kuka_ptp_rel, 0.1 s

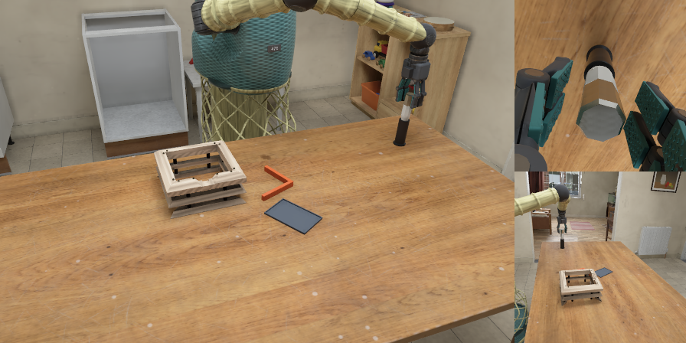R joints 111 -8 67 84 -65 -68 -10, 643 328 184, 0 1 -100, 100 6 0, 59. Torso joints 623. Base. Camera 1705 -862 816, -74 39 -54, 46 89 1

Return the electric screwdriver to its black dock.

PTP_REL {A1 0.58, A2 0.28, A3 0.89, A4 -0.17, A5 0.44, A6 -1.06, A7 -0.22}
GRIP(63.8)
